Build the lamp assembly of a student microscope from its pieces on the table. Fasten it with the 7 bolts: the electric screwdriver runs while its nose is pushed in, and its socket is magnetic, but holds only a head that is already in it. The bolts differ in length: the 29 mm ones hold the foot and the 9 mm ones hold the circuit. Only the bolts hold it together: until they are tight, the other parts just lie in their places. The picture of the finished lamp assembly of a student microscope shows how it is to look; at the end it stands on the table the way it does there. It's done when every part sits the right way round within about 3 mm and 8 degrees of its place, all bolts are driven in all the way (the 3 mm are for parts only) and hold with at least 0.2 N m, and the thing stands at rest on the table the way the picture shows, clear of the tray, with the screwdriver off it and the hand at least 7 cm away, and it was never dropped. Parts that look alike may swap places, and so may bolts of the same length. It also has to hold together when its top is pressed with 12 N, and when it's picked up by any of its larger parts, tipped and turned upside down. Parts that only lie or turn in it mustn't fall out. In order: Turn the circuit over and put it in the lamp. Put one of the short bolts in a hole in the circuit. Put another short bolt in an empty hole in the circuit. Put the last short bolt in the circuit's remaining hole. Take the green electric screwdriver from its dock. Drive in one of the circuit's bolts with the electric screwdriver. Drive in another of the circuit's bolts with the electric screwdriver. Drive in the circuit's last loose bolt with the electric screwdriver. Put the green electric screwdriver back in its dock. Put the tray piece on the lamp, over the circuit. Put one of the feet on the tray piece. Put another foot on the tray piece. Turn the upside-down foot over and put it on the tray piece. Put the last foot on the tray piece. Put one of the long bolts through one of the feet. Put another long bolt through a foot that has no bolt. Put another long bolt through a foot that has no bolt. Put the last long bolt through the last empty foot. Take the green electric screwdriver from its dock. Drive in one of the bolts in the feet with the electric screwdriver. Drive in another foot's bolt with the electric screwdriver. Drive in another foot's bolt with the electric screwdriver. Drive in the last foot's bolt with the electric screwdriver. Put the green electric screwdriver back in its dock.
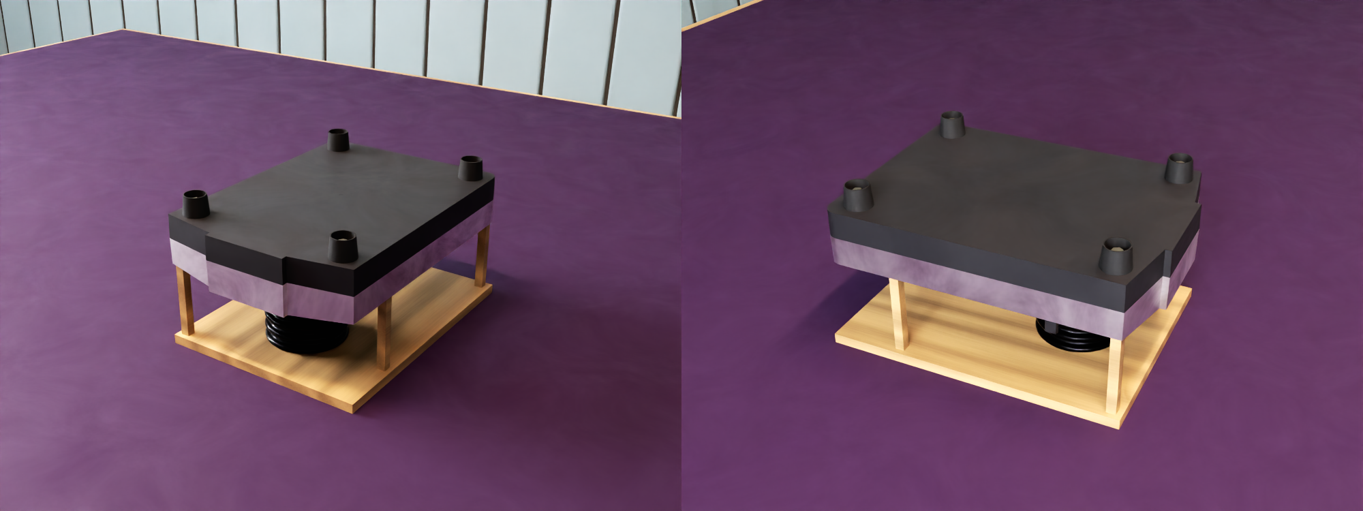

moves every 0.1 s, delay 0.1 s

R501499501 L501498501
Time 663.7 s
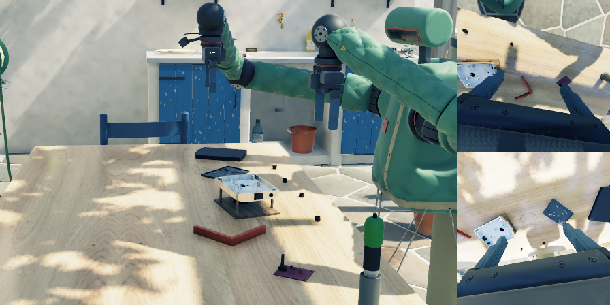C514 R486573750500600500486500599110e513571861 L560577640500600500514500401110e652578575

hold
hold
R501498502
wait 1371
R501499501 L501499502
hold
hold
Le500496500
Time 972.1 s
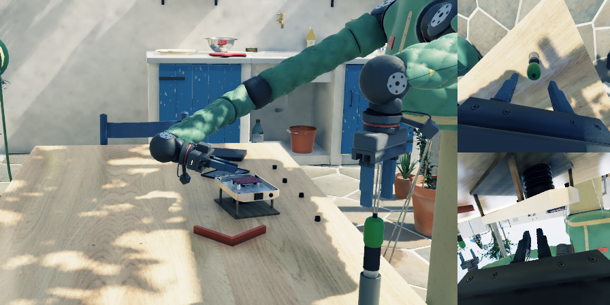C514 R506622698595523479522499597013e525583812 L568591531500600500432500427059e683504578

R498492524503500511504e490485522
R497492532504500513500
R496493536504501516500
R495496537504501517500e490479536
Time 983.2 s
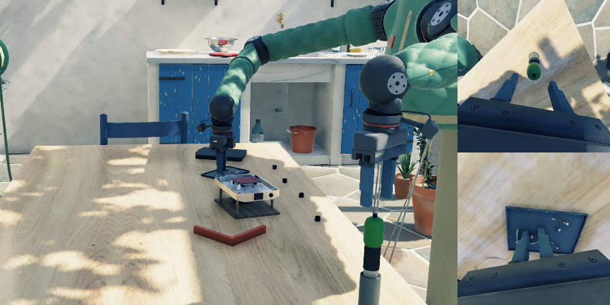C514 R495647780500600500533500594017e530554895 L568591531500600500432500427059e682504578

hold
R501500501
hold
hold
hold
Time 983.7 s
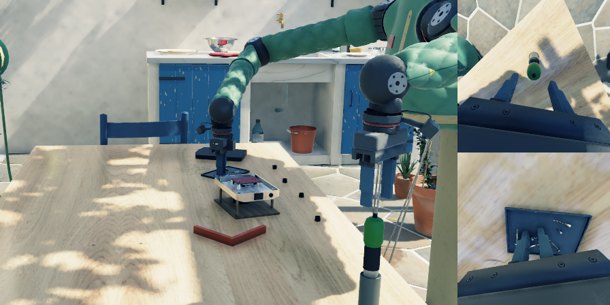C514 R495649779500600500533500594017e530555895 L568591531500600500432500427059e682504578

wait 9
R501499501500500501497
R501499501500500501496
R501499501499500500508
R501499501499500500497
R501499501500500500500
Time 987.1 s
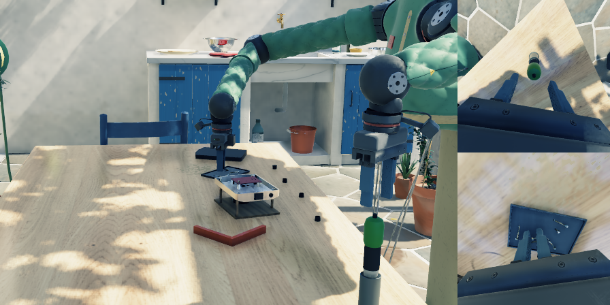C514 R494645779500600500520500598012e529552895 L568591531500600500432500427059e682504578

R498499502500482500500
R498499502500483500500
R499501501500485500500e496497493
R499503501500489500500
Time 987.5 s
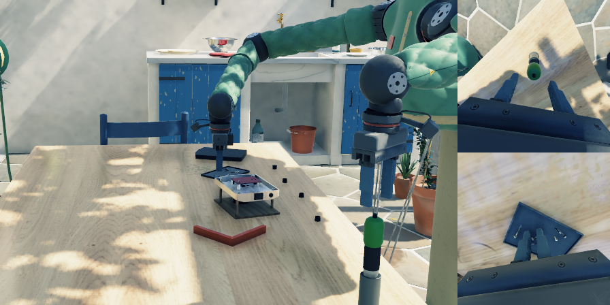C514 R493645780500600500493500600012e529551895 L568591531500600500432500427059e682504578

R499505501500493500500
R500507501
R501505501
R501503501
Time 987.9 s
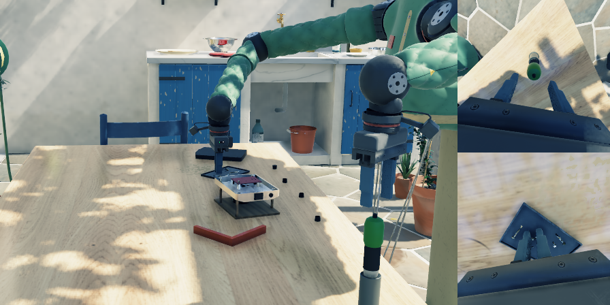C514 R492648780500600500481500598012e528551894 L568591531500600500432500427059e682504578

hold
R501499501499500500506
hold
hold
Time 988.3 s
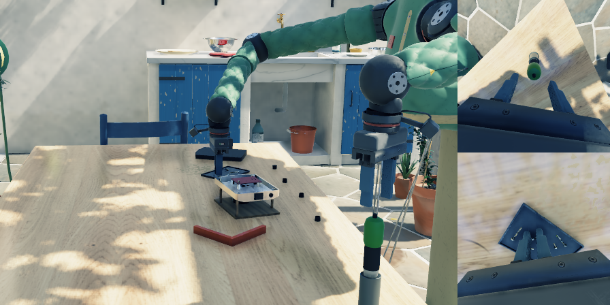C514 R492649780500600499481501598012e529551894 L568591531500600500432500427059e682504578

hold
hold
R501497501
R501495501
R501491501
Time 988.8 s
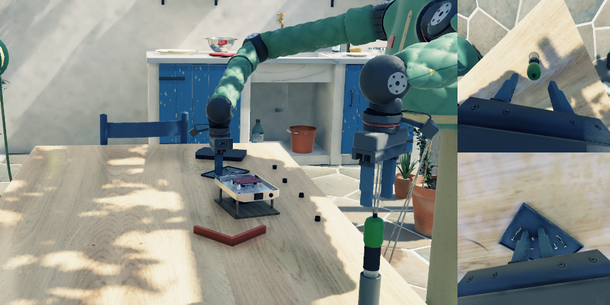C514 R492649780500600499481501598018e529551894 L568591531500600500432500427059e682504578

R501487501
R500487501
R500491500
R501494500
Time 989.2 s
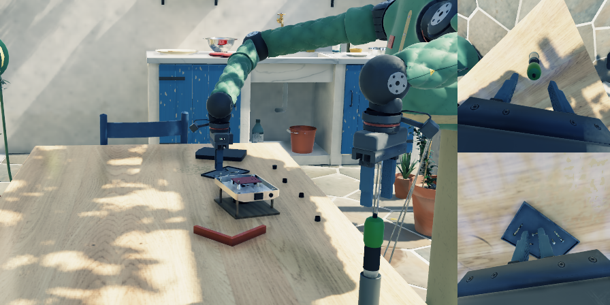C514 R492644780500600499481501598018e529549895 L568591531500600500432500427059e682504578

R501497501
hold
hold
hold
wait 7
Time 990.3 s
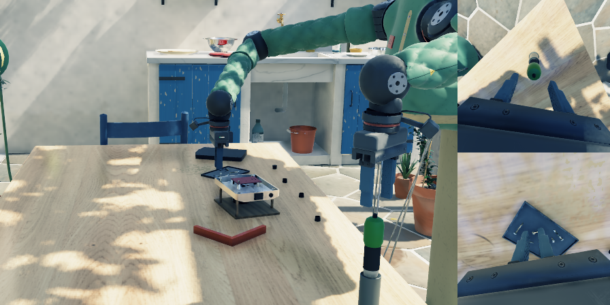C514 R492643780500600499481501598018e529549895 L568591531500600500432500427059e682504578

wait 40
R501499501500501500500
R501499501500503500500
R501498501500507500500
R501497500500511500500e497501494
R502497500500514500500
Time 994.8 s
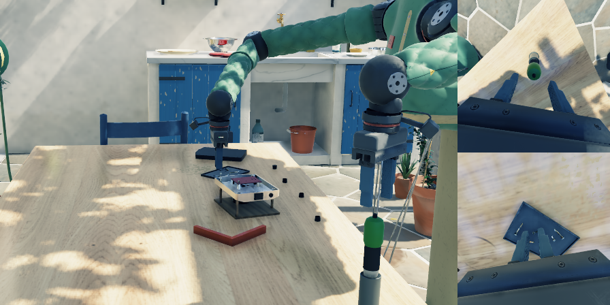C514 R492643780500600499489501599018e529549895 L568591531500600500432500427059e682504578

R502496500500516501497
R502497501500517500508
R502497500500517500500
R501496500500517500497
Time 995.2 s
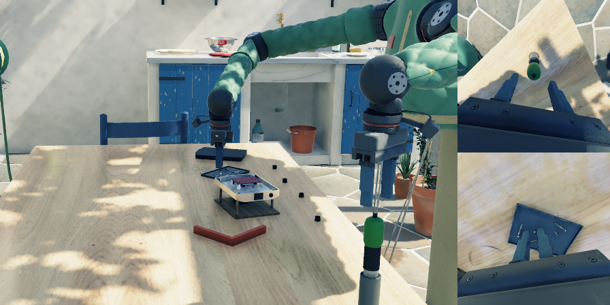C514 R493642779500600500513500599016e529550896 L568591531500600500432500427059e682504578

R502496500500517500500e498502495
R502497501500517500500
R502497500500517500500
R502497500500517500500
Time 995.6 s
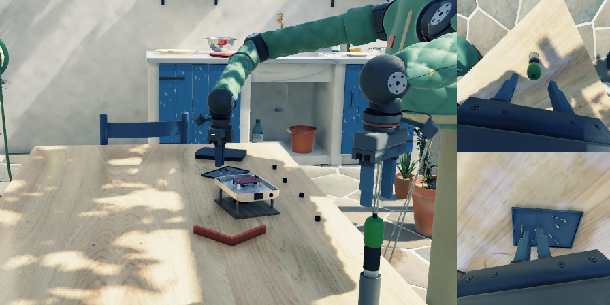C514 R493641779500600500539500592012e529551896 L568591531500600500432500427059e682504578

R501496500500517500500
R501496500500517500500
R502497500500516501500e498502495
R502497500500517501503
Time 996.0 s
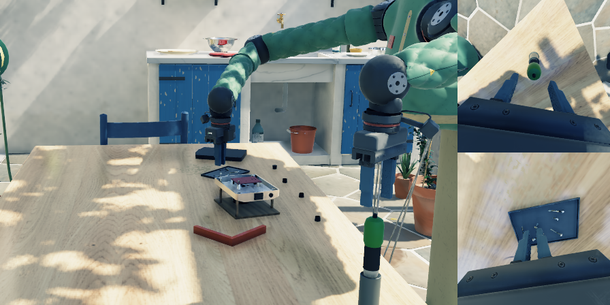C514 R494640779500600500561500579012e530553896 L568591531500600500432500427059e682504578

R501496500500517500500
R502497500500516500497
R502497500499517500500
R502497501499517500500e499504496
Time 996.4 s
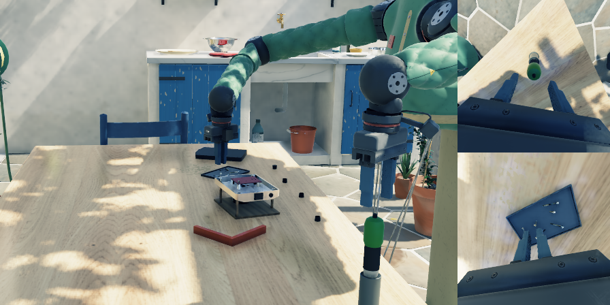C514 R494639778499600500579500561013e530554896 L568591531500600500432500427059e682504578

R501497501500517500500
R501496500500516500500
R502497500500516500500
R502497500500516500503
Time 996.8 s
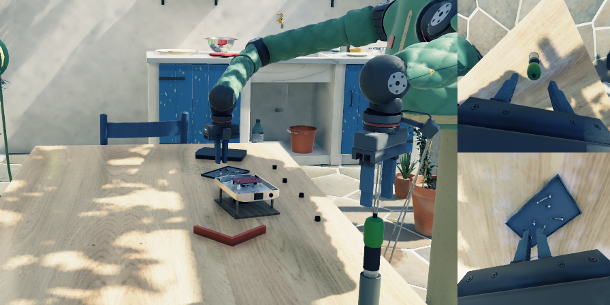C514 R495638778500600500592500539012e531556896 L568591531500600500432500427059e682504578

R502497500500514500500
R501497501500510501500
R501498501500506501497e497500495
R501499501500503500500
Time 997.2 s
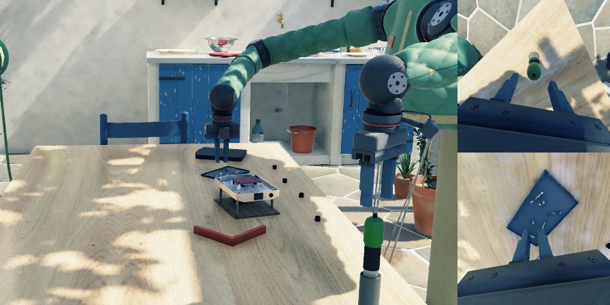C514 R495638778499600500598501521015e532557896 L568591531500600500432500427059e682504578

hold
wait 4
R501499501500500500503
hold
hold
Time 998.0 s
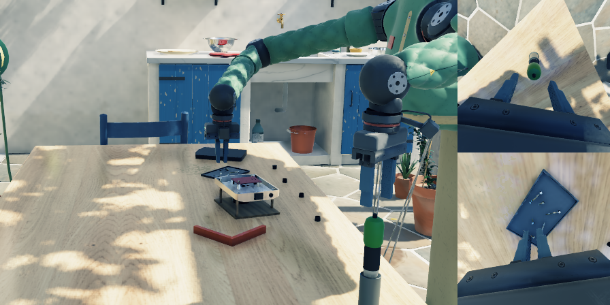C514 R495638778499600500598500519013e531557896 L568591531500600500432500427059e682504578

R501498501500500500497
hold
hold
hold
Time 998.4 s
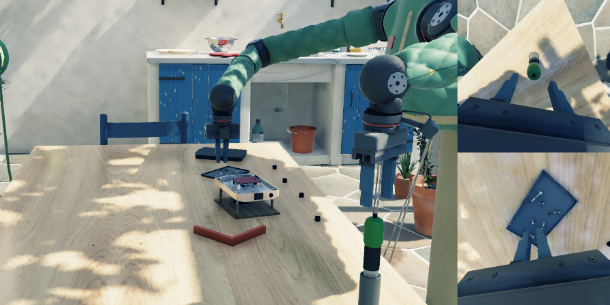C514 R495638778500600500598500519013e531557896 L568591531500600500432500427059e682504578

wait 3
R501499501499500500503
R501499501499500500503
R501499501500500500503
R500499501500500500497
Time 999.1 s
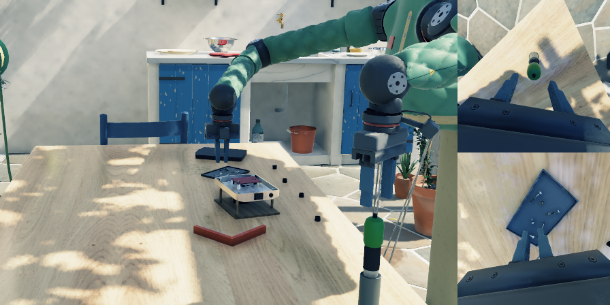C514 R495638778500600500598500519016e531557897 L568591531500600500432500427059e682504578

hold
hold
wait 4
R501498501500500500503
hold
